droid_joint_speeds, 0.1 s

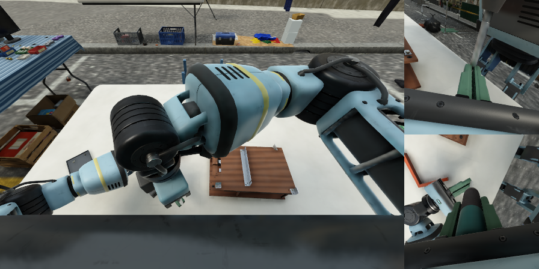R joints 113 -1 -86 115 -85 93 -4, 269 67 263, 1 -2 -100, -86 -51 0, 32. L joints 59 39 -74 91 136 -80 75, 277 73 102, -70 -71 -11, -71 70 0, 3. Torso joints 459. Base. Camera 156 0 609, 62 0 -78, 0 -100 0

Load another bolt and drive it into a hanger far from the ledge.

[0.00, 0.00, 0.00, 0.00, 0.00, 0.00, 0.00, 1.00, -0.10, -0.09, 0.05, -0.20, 0.19, -0.18, -0.16, 0.97, 0.000, 0.000, 0.000, 0.00]
